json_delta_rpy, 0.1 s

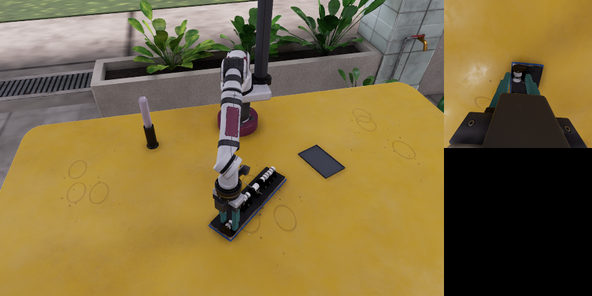R 521 -138 63, 0 1 -100, -76 -64 -1, 32. Camera 1053 -237 860, -73 11 -68, 18 98 -2

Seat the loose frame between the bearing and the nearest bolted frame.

{"arm": {"position": {"x": -0.2, "y": -0.1, "z": -1.8}}}
